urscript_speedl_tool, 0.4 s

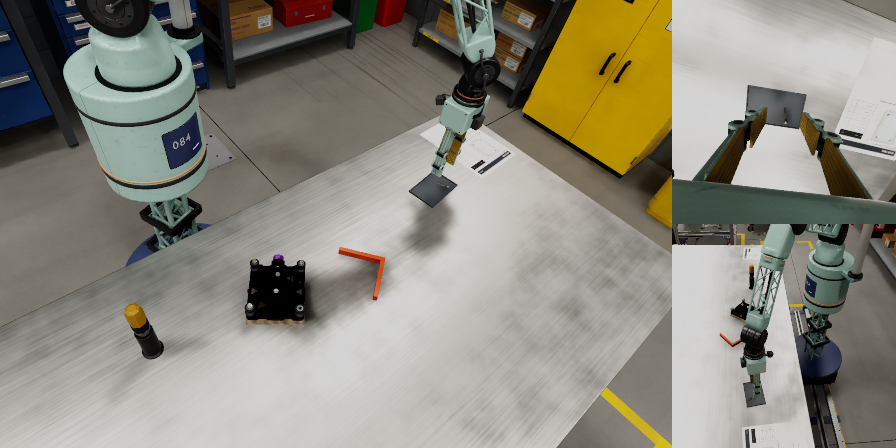R 432 911 1044, 2 100 0, 66 -1 75, 68. Base. Camera 1011, 7 76 64, 100 -9 0

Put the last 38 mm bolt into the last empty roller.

speedl(in_tool([0.078, -0.029, 0.061, 0.01, 0.00, 0.35]), a=5)
rq_move(95)
set_base([0.000, 0.000, 0.000])
